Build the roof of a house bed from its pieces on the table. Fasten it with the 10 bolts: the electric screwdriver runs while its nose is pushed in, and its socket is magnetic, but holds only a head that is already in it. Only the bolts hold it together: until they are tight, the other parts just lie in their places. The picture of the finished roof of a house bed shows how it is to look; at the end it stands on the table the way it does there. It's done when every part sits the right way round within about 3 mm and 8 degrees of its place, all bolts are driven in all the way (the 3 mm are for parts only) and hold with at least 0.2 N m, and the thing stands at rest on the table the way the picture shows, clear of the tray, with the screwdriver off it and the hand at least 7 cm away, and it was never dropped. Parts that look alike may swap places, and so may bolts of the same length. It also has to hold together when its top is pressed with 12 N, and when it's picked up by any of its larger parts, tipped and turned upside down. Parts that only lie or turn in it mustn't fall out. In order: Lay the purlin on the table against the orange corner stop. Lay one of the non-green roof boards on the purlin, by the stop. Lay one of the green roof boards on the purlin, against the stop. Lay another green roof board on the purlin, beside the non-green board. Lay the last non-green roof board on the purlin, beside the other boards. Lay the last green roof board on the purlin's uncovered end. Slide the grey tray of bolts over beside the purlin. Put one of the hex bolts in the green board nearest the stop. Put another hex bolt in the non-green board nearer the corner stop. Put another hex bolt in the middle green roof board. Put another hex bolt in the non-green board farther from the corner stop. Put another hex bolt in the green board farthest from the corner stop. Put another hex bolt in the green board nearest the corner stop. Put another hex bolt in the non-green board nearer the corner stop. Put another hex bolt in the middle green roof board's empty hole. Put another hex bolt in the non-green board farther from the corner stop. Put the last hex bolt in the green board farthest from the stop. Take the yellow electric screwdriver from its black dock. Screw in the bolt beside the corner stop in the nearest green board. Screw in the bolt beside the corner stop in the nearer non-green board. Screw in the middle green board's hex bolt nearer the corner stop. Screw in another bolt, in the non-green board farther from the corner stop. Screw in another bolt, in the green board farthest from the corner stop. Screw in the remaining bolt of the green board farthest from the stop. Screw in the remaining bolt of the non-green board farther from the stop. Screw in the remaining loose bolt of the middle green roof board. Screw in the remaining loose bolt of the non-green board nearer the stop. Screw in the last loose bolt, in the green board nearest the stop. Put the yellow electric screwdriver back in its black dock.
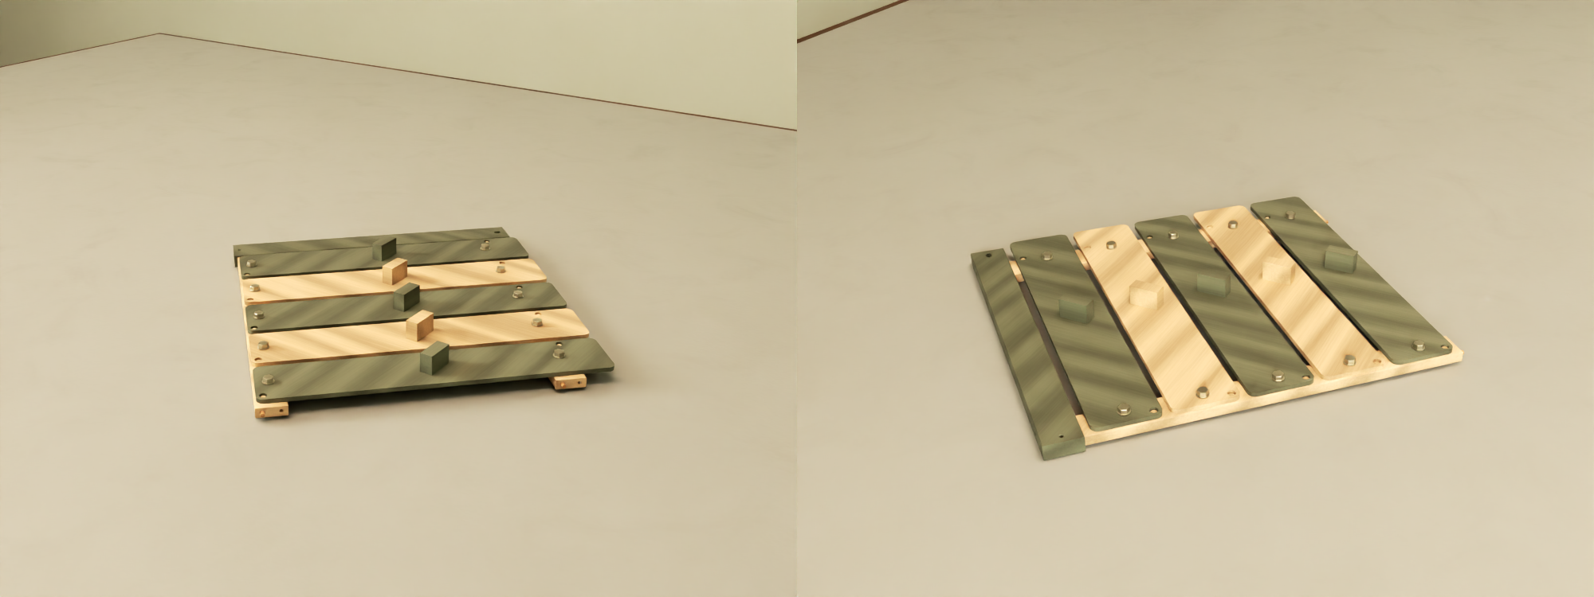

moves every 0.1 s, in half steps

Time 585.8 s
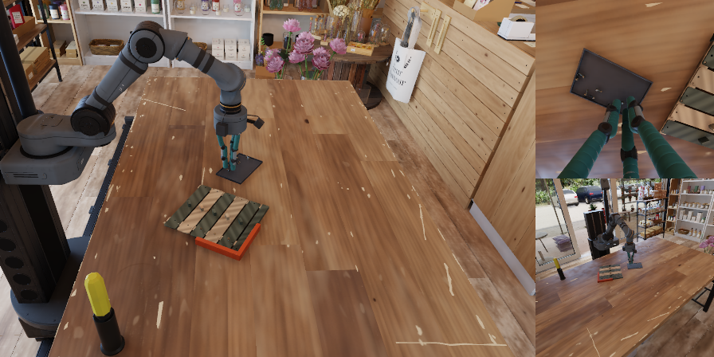C537 R481692522500600500564500423015e427594518

R500502500
hold
R502502499
hold
R500502500
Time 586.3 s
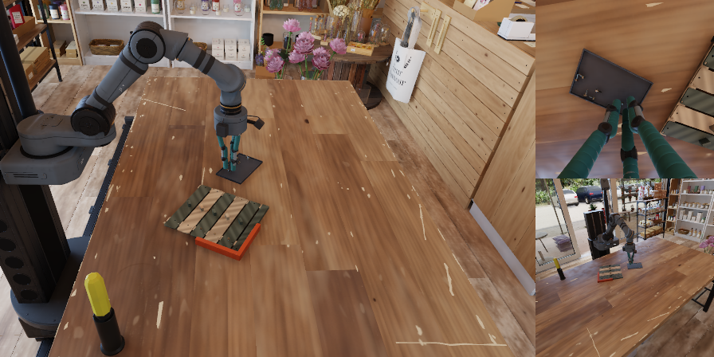C537 R481693522500600500564500424015e428594518

hold
hold
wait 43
R500506500500502500500
R500516500501504502500
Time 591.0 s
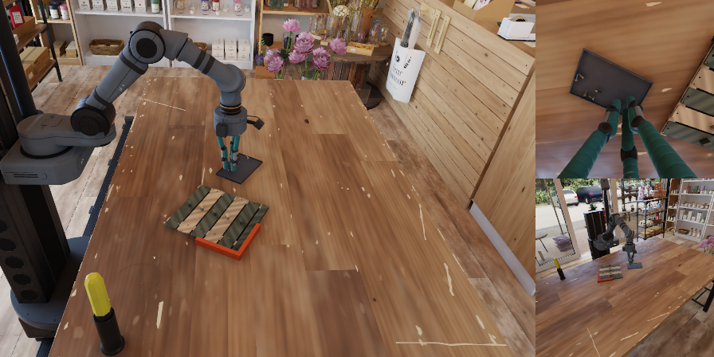C537 R481693522500600500564500423015e428595518

R500520500501506502500
R502516499
R500510500
R500506500
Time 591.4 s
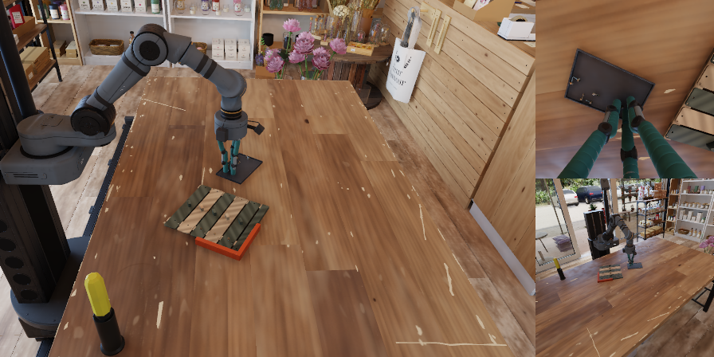C537 R481697522500600501562501421015e429596518

R500504500
R498504501
hold
R500504500
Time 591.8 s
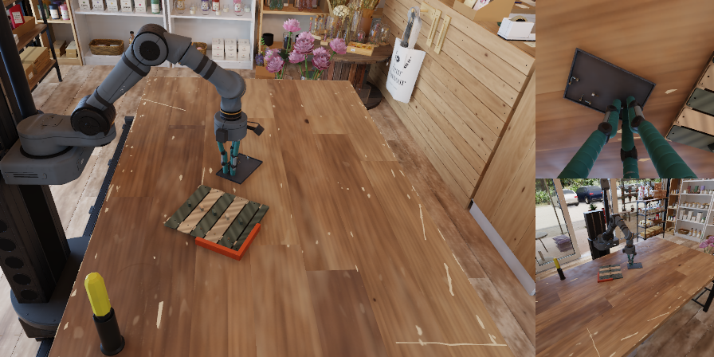C537 R481697522500600500562500422015e429596518

hold
hold
R500504500498500501493
hold
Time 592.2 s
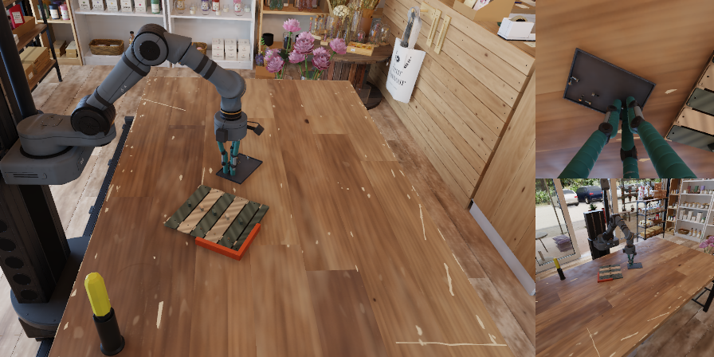C537 R481698523500600500562500422011e430596518

hold
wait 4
R500500500
R500498500
R499494498
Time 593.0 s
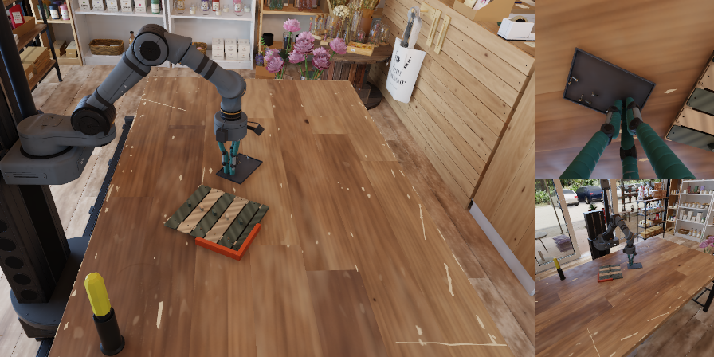C537 R481697522499600500562500421009e430596518

R499490498
R502488499
R502486499
R500486500
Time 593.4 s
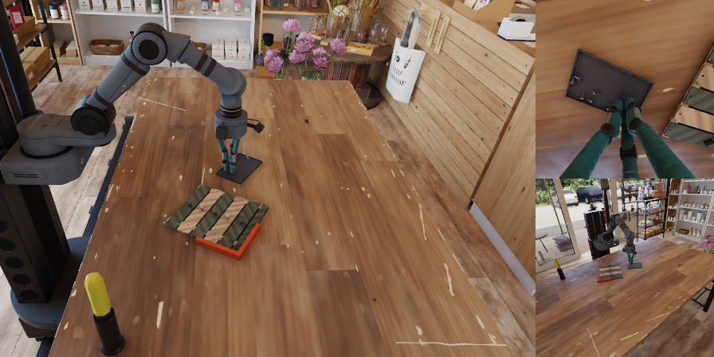C537 R481695522500600500562500421009e429595518

R500486500
R501490502
R501496502
hold
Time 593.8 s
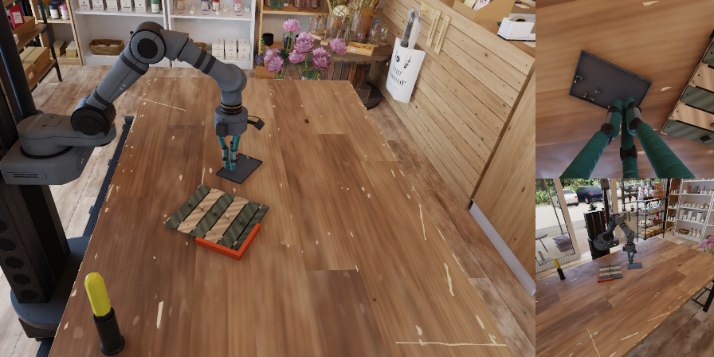C537 R481693522500600500562500421009e428595518

hold
hold
hold
hold
R500498500
hold
R500500500
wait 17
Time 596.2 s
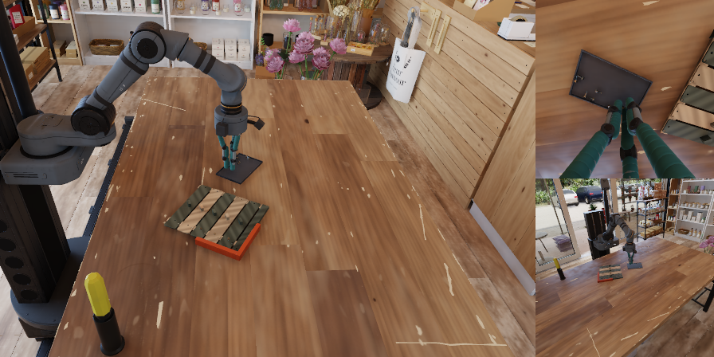C537 R481693522500600500562500421009e428595518

R499496498
R498482496502498499500
R495470487504492495500
R488468466513476486500
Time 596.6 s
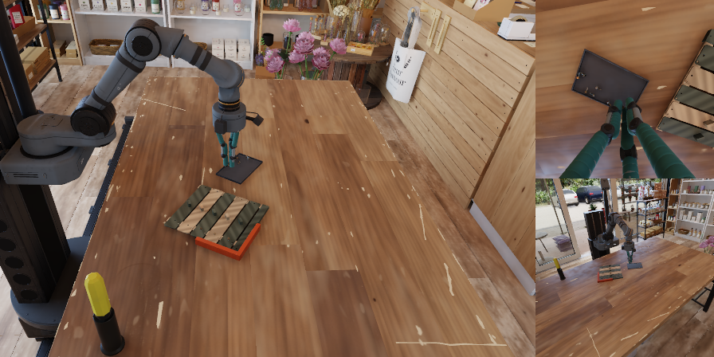C537 R480688520503600502566500425009e425593517

R480476443522458479500
R475484429526450472500
R476492427525448466500
R474496428521448463500
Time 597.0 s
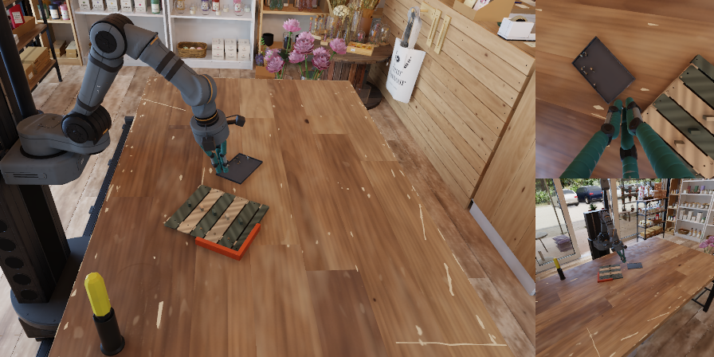C537 R475685505520595524589493454009e412585499

R473496426517450461500
R472494429515452457500
R473496430514454456500
R474498432513456454500
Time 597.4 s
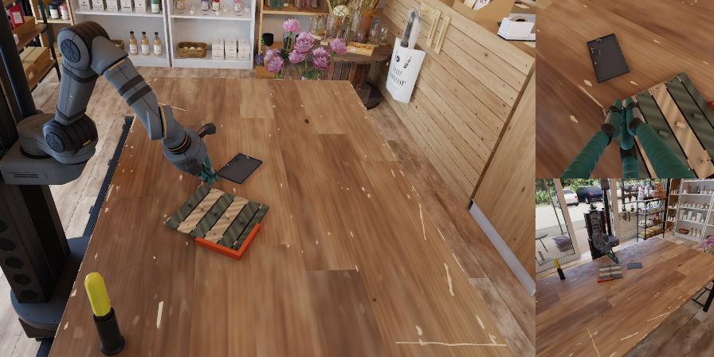C537 R469684490537582543593466486009e402585479

R474498432510458451500
R473496430507460446500
R471496427507462442500
R473498426504466441500
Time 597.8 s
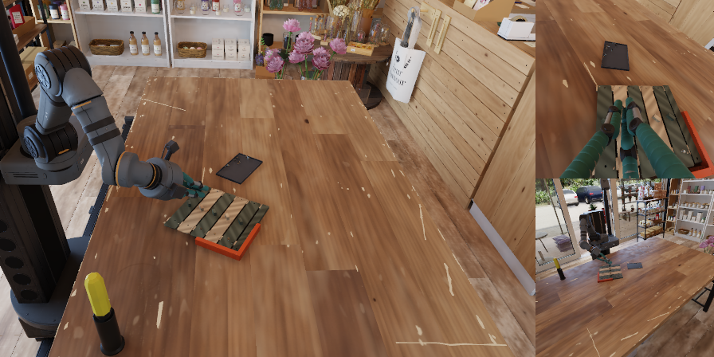C537 R463684474551561560572431509009e397591456

R473500426501470440500
R472504429501472440500
R471508431499476439500
R477518446497484449500
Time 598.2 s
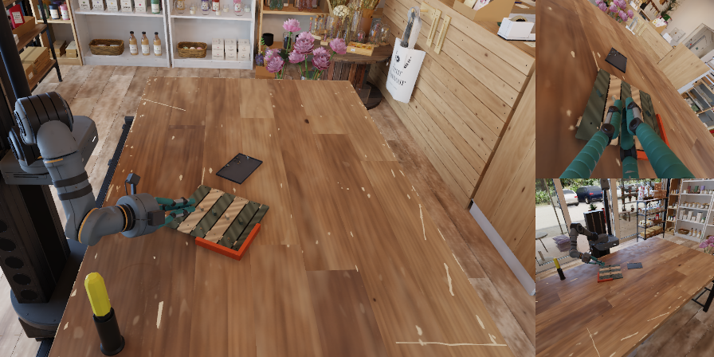C537 R457685459561536571532407520009e393606433

R484526463499490464500
R494530481500494479500
R500528491500498491500
R503522496498500496500
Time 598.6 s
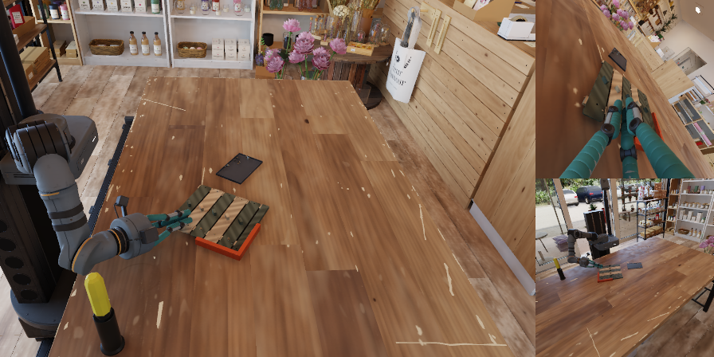C537 R456691455562527574517404521009e393619424

R501516497
R499510498
R500506500
hold
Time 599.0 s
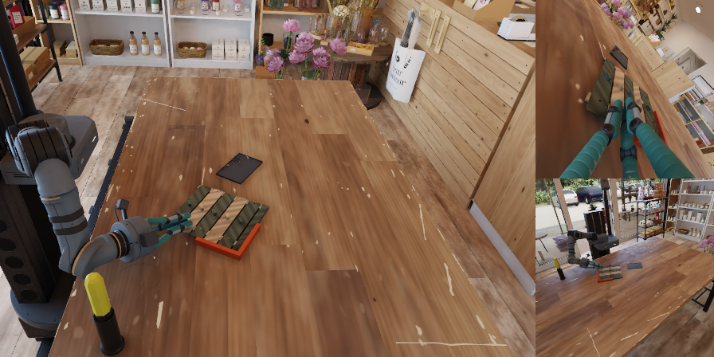C537 R456693454562527573517404521009e394621423

hold
R500500500
R499502498
hold
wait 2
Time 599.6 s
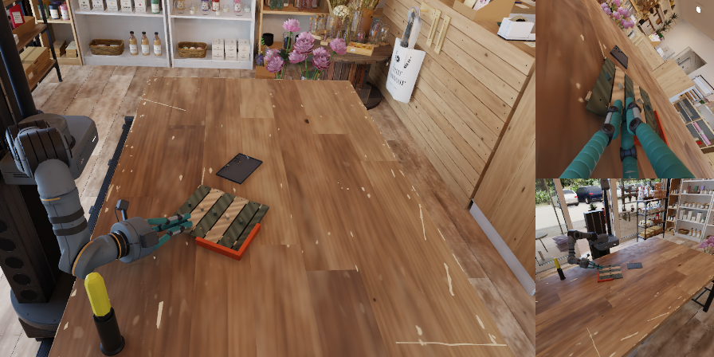C537 R456693454562527573517404521009e394621423

hold
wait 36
R501500502
R504500503
hold
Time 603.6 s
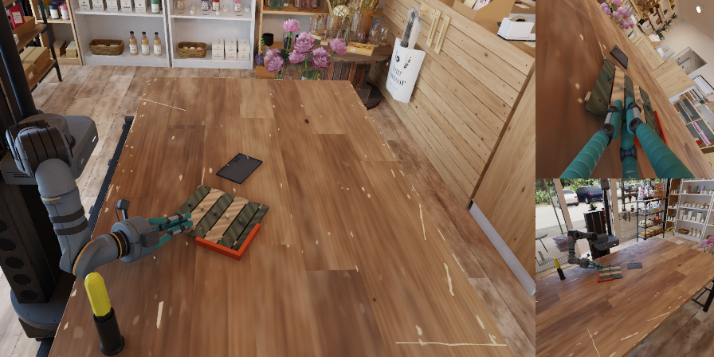C537 R456693455562527573517404521009e394621423

hold
R500502500
R502504499
R502504499
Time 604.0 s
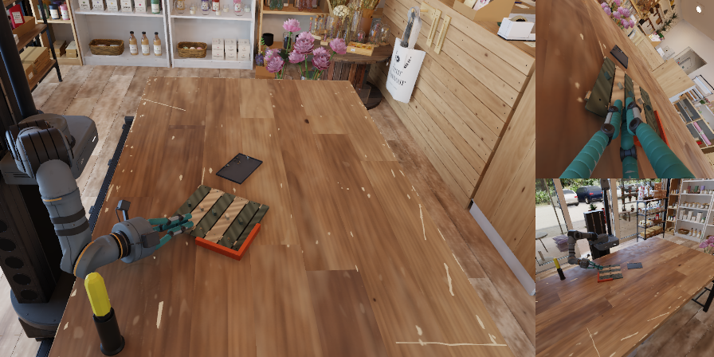C537 R456694454562527573517404521009e394621423

R500502500
R498504501
hold
R500500500
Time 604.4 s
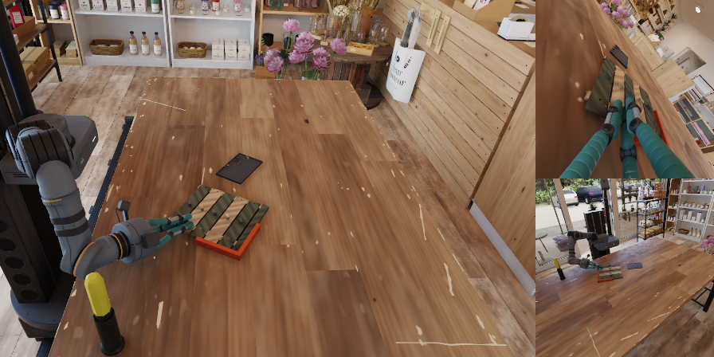C537 R456694454563527573517404521009e394622423

hold
hold
hold
hold
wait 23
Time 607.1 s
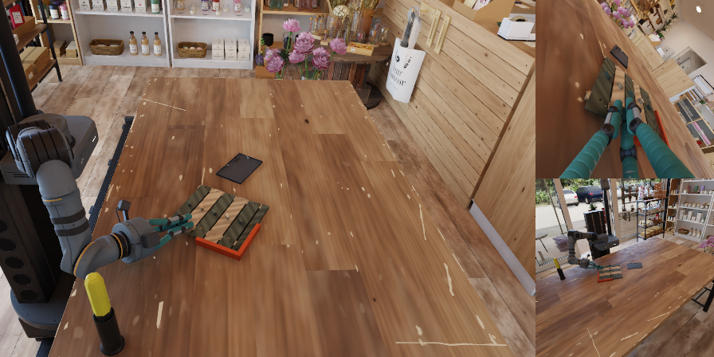C537 R456694454562527573517404521009e394621423

hold
hold
hold
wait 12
R498498501
